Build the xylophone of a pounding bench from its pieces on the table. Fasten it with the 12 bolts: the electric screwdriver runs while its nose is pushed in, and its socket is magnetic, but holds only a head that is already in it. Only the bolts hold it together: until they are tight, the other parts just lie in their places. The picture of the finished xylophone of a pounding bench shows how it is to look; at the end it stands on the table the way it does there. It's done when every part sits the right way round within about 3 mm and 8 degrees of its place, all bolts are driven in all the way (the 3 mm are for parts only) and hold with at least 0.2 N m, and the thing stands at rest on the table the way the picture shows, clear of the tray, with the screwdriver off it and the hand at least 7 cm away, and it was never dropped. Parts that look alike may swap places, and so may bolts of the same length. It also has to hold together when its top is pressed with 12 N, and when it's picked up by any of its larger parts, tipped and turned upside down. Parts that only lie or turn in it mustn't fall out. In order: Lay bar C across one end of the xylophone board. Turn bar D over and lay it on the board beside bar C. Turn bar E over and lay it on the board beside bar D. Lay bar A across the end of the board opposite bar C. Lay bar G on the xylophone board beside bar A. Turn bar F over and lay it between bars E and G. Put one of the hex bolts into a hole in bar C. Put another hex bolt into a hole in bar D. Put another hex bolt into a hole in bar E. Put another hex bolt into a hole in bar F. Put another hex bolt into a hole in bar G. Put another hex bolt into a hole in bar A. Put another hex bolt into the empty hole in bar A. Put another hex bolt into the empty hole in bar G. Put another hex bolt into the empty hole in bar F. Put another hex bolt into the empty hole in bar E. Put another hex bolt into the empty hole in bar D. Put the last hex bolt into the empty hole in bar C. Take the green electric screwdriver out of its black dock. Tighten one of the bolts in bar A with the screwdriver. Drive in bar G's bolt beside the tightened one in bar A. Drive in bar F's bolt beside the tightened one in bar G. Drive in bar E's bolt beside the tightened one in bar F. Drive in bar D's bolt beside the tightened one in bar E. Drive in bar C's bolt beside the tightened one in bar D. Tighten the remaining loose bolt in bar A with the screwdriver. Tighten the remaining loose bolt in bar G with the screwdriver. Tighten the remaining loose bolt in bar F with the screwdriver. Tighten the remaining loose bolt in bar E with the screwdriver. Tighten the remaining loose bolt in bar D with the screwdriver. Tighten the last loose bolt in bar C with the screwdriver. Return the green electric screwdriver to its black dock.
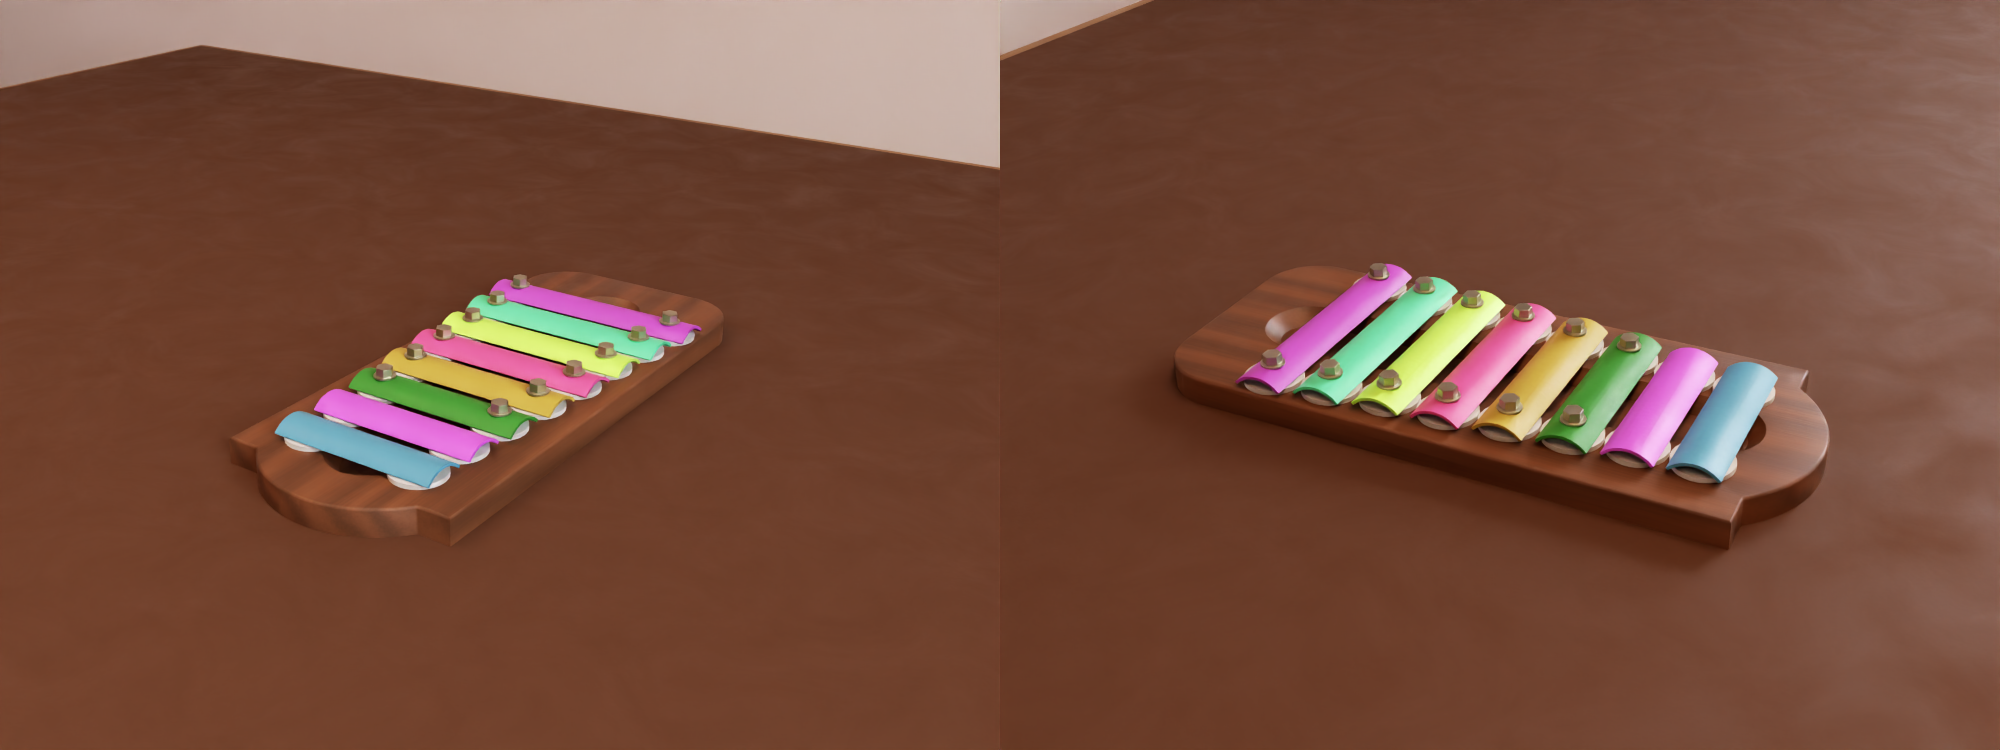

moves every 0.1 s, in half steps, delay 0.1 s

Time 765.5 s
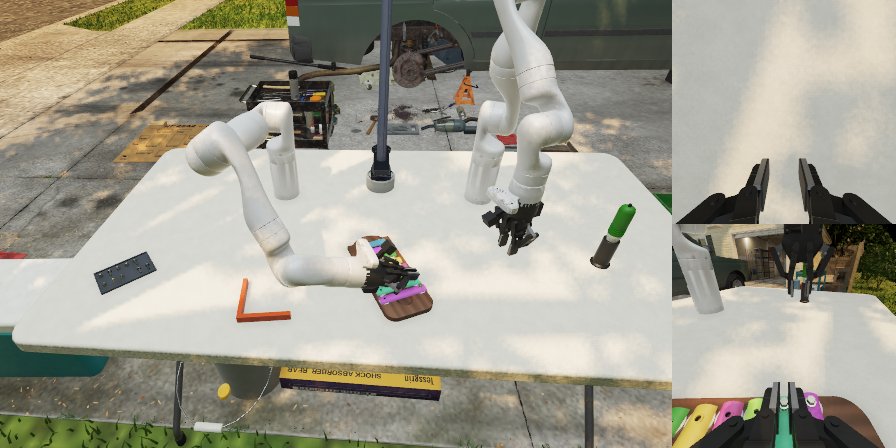C538 R546679431588536529531500405008e434594445 L607667441500600500467500595030e597525489

R500504500
R500504500
hold
hold
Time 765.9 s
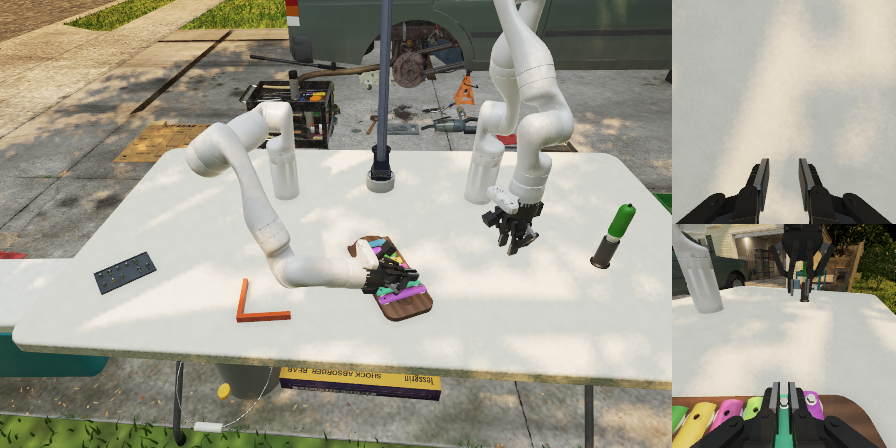C538 R546680431588536529531501405008e434595445 L607667441500600500467500595030e597525489

R500502500
hold
R500504500
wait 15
R499504498500500500507
R499502498
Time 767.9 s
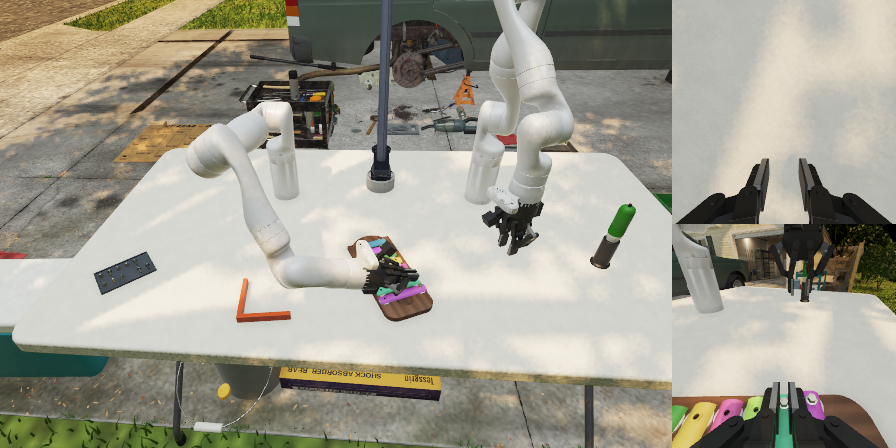C538 R546680431589536530531501405008e434596445 L607667441500600500467500595030e597525489

hold
hold
hold
hold
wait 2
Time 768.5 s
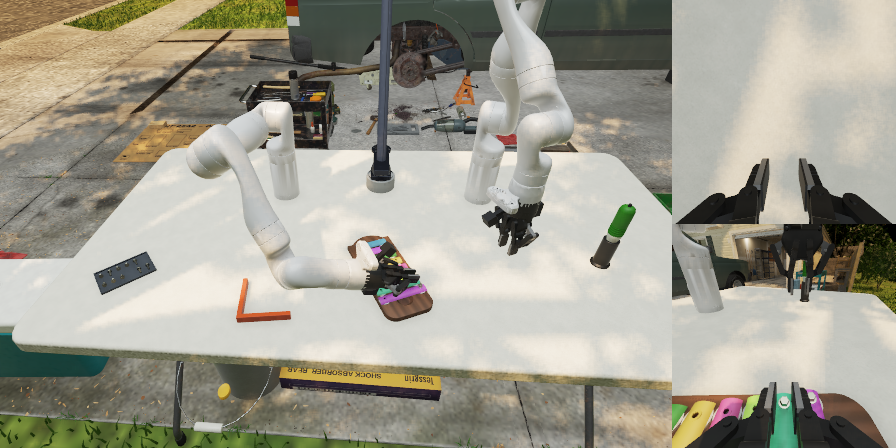C538 R546681431589536529531501405015e434596445 L607667441500600500467500595030e597525489

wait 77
R501498502
R500486500
R496474500499502503500
R473466500495510516500
R447470506491518531500
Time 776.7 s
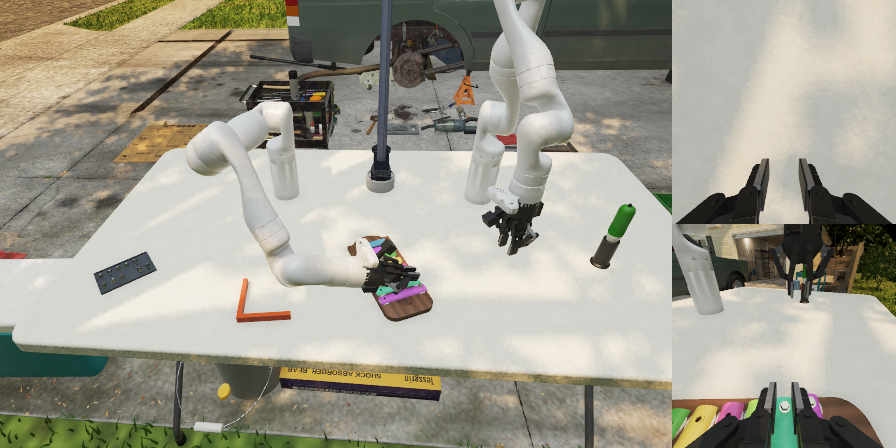C538 R546679431589536529531501405015e434593445 L607667441500600500467500595030e597525489

R423472507489526546500
R410482513492530553500e527326591
R410484511493532555500
R410488508495532554503
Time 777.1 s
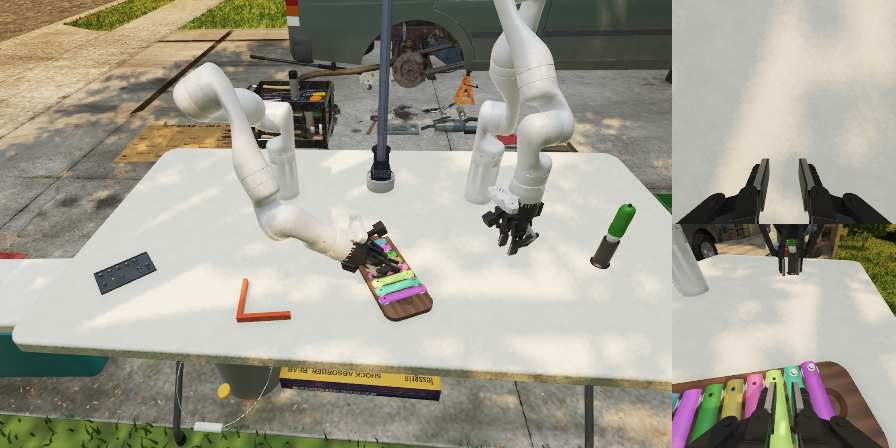C538 R532673433578562512514501401015e434563459 L607667441500600500467500595030e597525489

R423490507498528550500
R431492505501524544500
R439496508503520538495
R441498507503520538500
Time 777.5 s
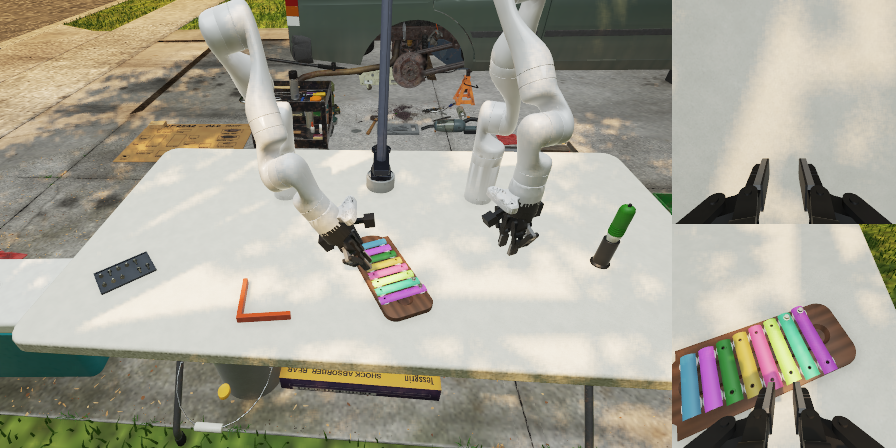C538 R515671434553585497493501400018e449540477 L607667441500600500467500595030e597525489

R444500508505520538500
R445500507507520537500
R439502508509524536500
R437500509510528533500
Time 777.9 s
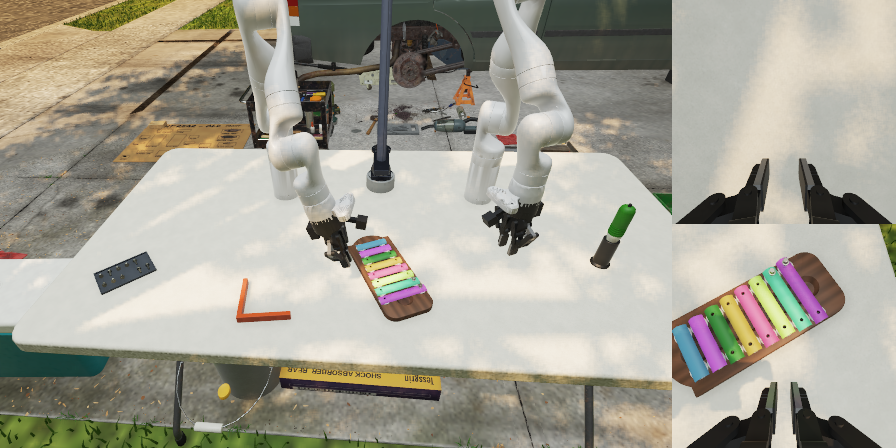C538 R502670436530595494477501403013e464533488 L607667441500600500467500595030e597525489

R430500508510532533500
R422502509511540528500
R412502512511552523500e543508506
R407504515511562517500
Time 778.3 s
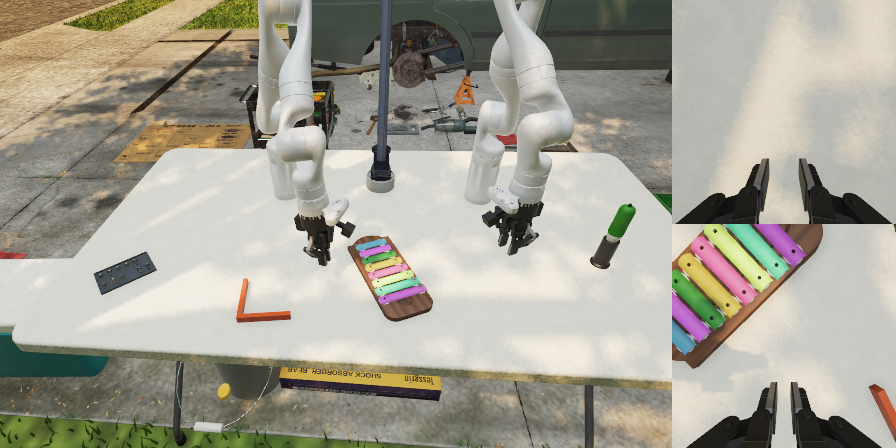C538 R488670438508600496454501411013e475532493 L607667441500600500467500595030e597525489

R414502516507564510500
R415502513504564505500
R415502513504566503500
R416500515504566503500
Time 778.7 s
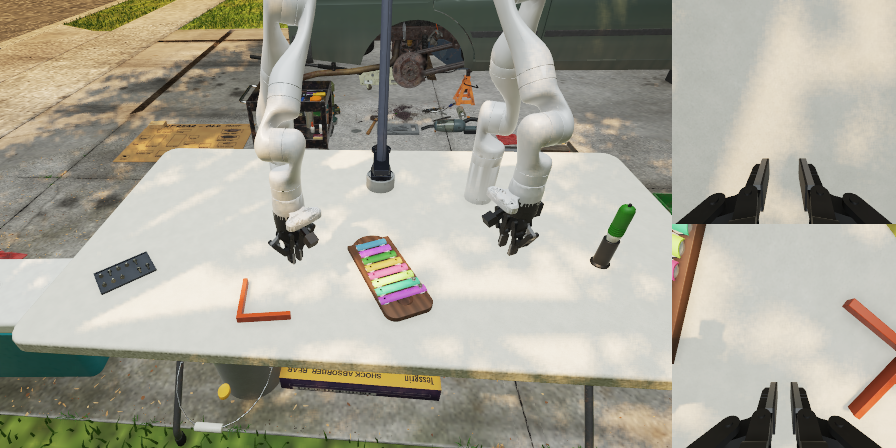C538 R469670440500600500419500441013e477532493 L607667441500600500467500595030e597525489

R417500512503566501500
R419500511503564501500
R417500512503564501500e486510480
R417500512503564501500
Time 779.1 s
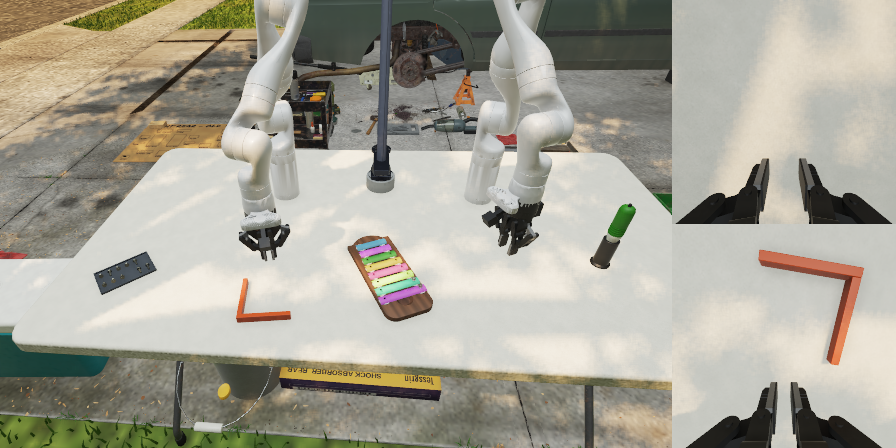C538 R451670443500600503401501485013e473533490 L607667441500600500467500595030e597525490

R416500510503566501500
R418500509503566501500
R416500510502564499500
R416500510502564499500
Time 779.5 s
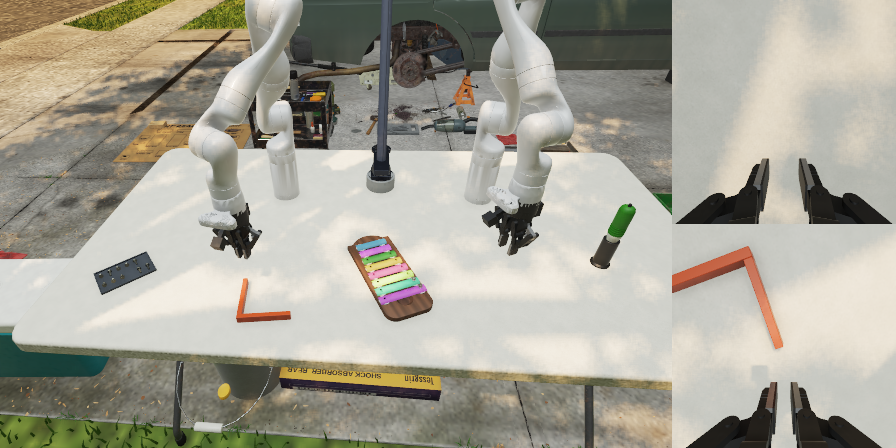C538 R436670445501600504404500527013e468535485 L607667441500600500467500595030e597525490

R416500510502566499500
R420500510504566498500e467524465
R417500512503566496500
R418500509501564497500
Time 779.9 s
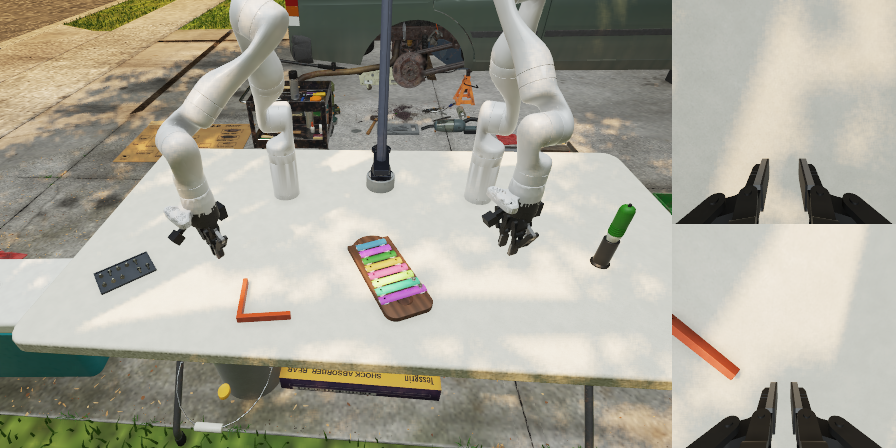C538 R416670448505600505432500573013e461539479 L607667441500600500467500595030e597525490

R417502512502564499500
R419504511501564497500e455530468
R417504512501566497500
R417506512499566498500
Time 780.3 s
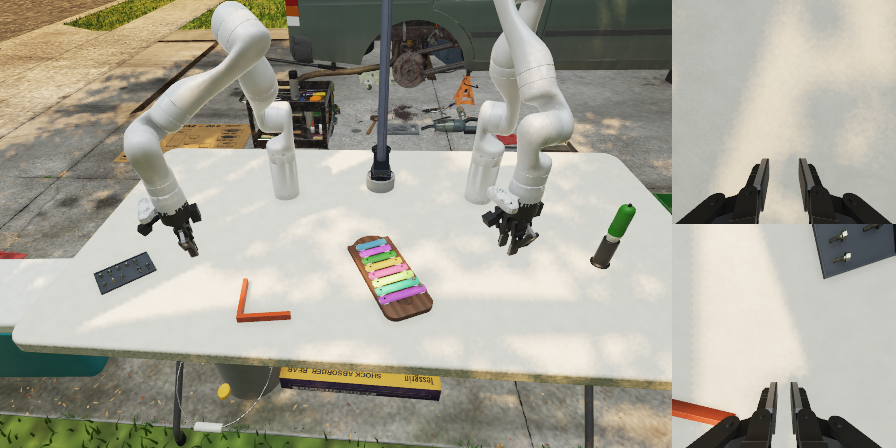C538 R401670450508600503467500594013e451544472 L607667441500600500467500595030e597525490

R418510509499564498500
R416514510499564498500
R417518507499564498500
R416520510499566498500
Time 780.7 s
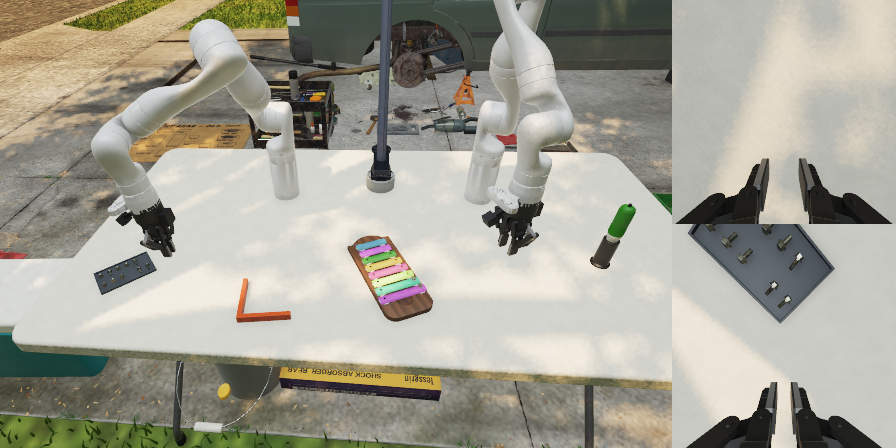C538 R381672452510599498520500598013e439551467 L607667441500600500467500595030e597525490

R416522510498566496500e437546480
R420522510496562497500
R429524510497556499500
R442520509498544501500
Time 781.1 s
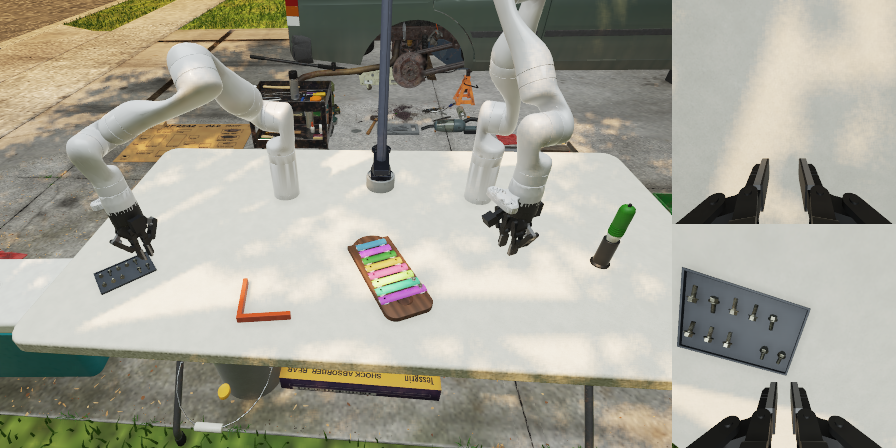C538 R366676454510599493558500581013e426561463 L607667441500600500467500595030e597525490

R458514505498530501500
R479508502500516500500
R494504501500506500500
hold
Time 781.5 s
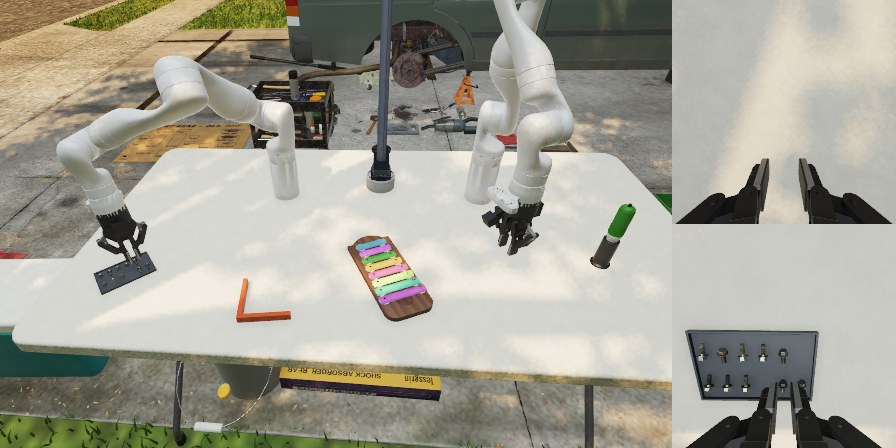C538 R355680455508599490580500561013e419565462 L607667441500600500467500595030e597525490

R500500500
hold
hold
hold
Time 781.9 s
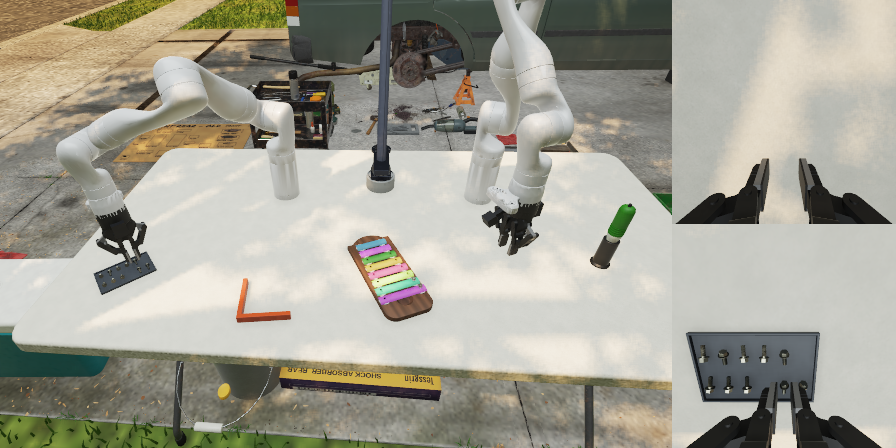C538 R355680455508599490580500560013e419565462 L607667441500600500467500595030e597525489

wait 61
R500508500
R500518500
R500524500
R499520498
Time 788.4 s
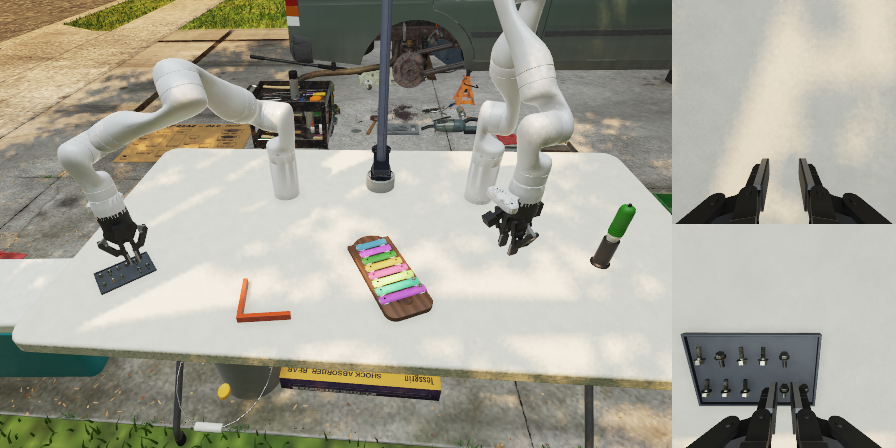C538 R355683455508599490580500560013e419566462 L607667441500600500467500595030e597525489

R499514498
R500510500
R500506500
R500506500
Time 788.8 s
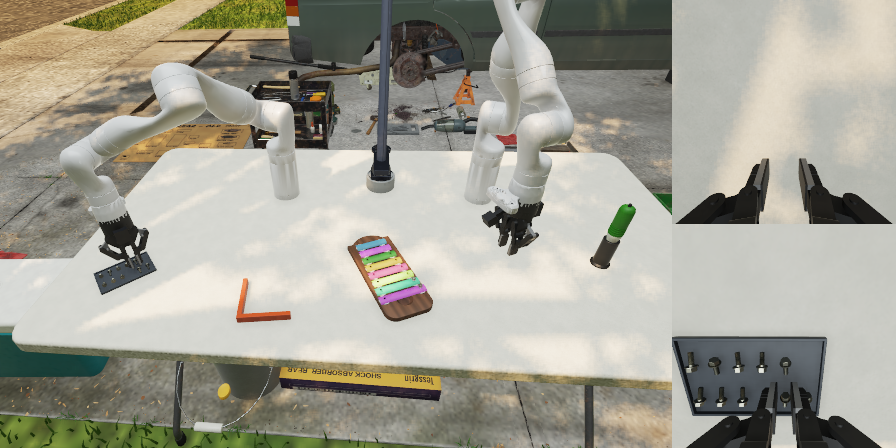C538 R355685455508599490580500560013e418568461 L607667441500600500467500595030e597525489

R500506500
R501508502
R500508500
R500508500
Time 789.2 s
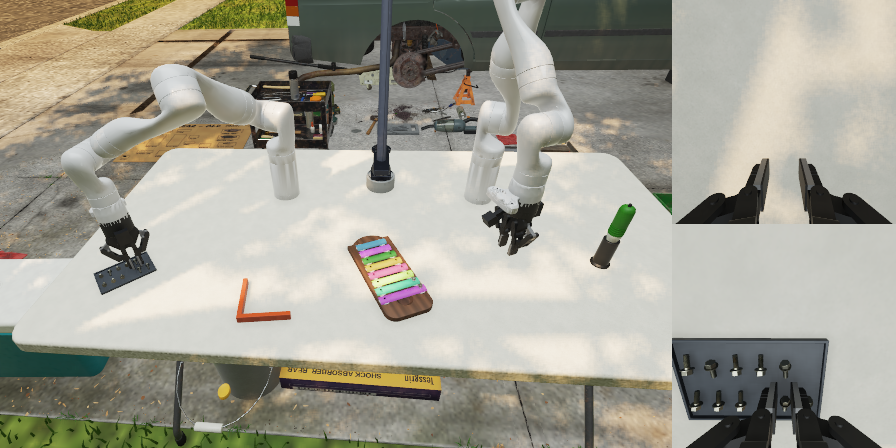C538 R355687455508599490580500560013e417569461 L607667441500600500467500595030e597525489

hold
R500504500500500500493
hold
hold
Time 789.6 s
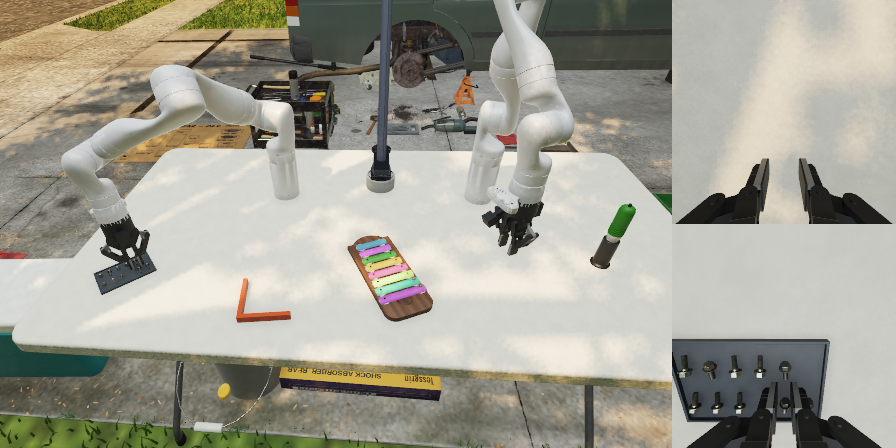C538 R355687455508599490580500560008e417569461 L607667441500600500467500595030e597525489

hold
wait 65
R502500499
R502488499e508498498
R508474498500496500500
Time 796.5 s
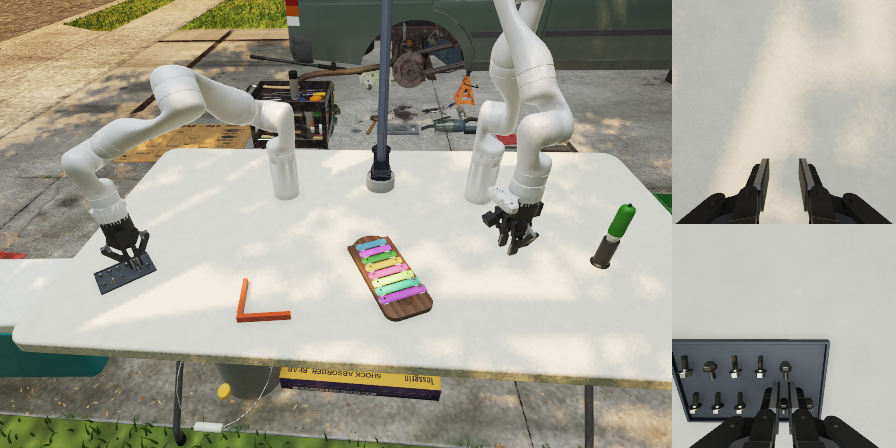C538 R355687455508599490580500560008e417569461 L607667441500600500467500595030e597525489

R523460497500482500500
R545456496501464502500
R564458493501448502500
R576466492503440501500
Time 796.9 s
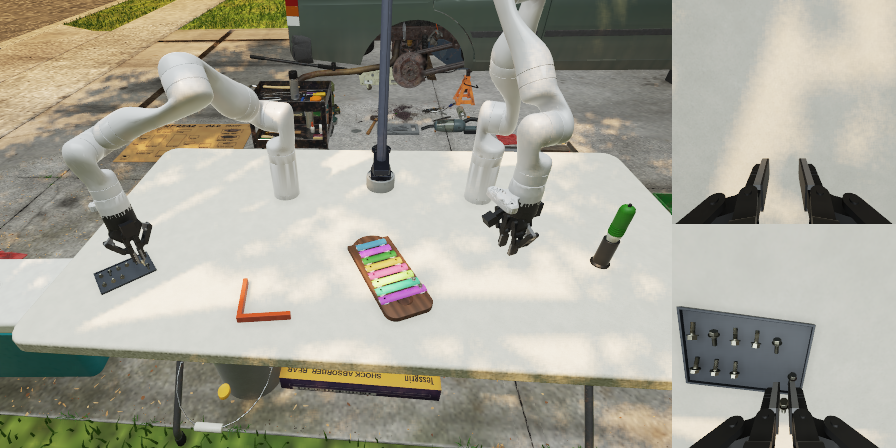C538 R361679454509599491568501574008e422564462 L607667441500600500467500595030e597525489

R580472494503436501500e564458513
R582474491501436502500
R581478493501436502500
R581482493501436502500
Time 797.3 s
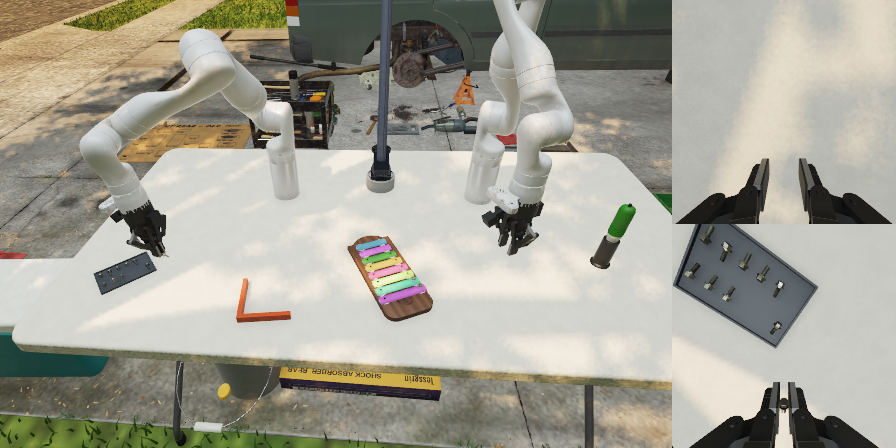C538 R376674453510599496533500594008e435554465 L607667441500600500467500595030e597525489

R581486492502436504500
R580490490502436504500e562470523
R581494492501436502500
R580498494501436502500
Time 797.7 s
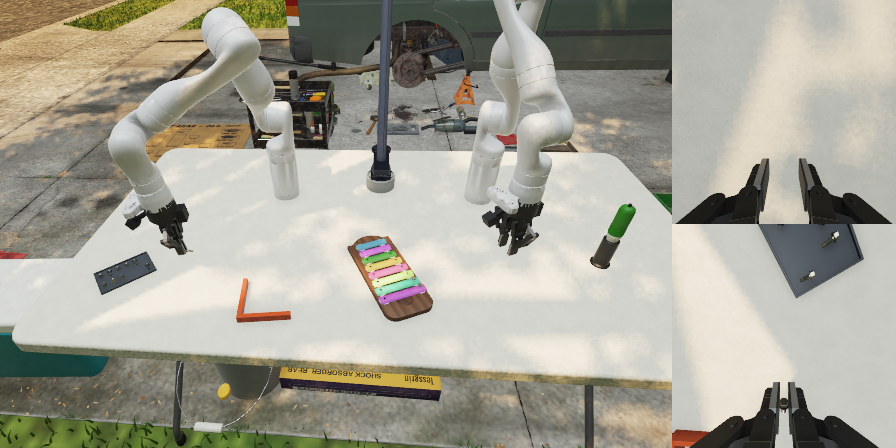C538 R393671451509600501487500599008e447546471 L607667441500600500467500595030e597525489

R579500492499436503500
R581502492499436503500e549478527
R577500493498438501500
R579500492498438501500
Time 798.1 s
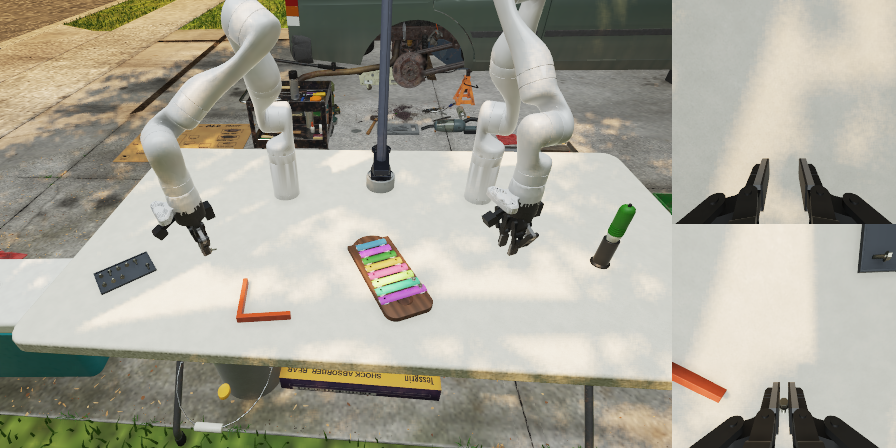C538 R411671450505600504438500579008e458540477 L607667441500600500467500595030e597525489

R579500492498438501500
R581500492498436501500
R578498491498436501500
R581498492498436501500e536486529
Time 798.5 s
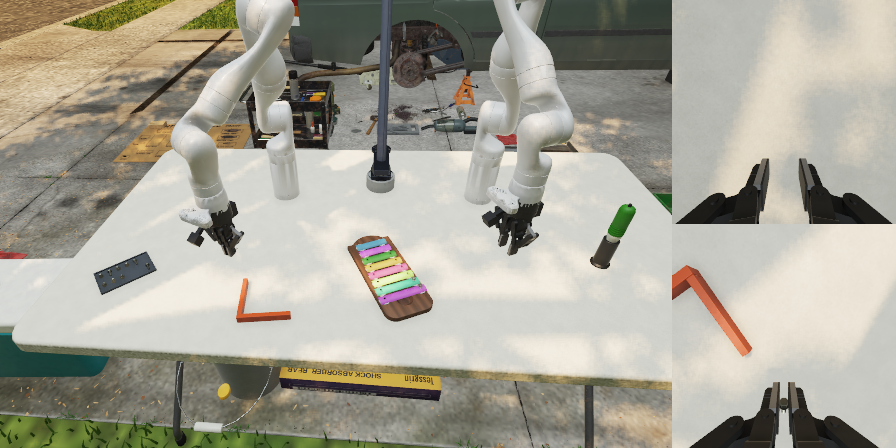C538 R426671448503600504412500548008e465536484 L607667441500600500467500595030e597525489

R581498492496436502500
R581500492498438501500
R581500492497438499500
R580500490497436499500
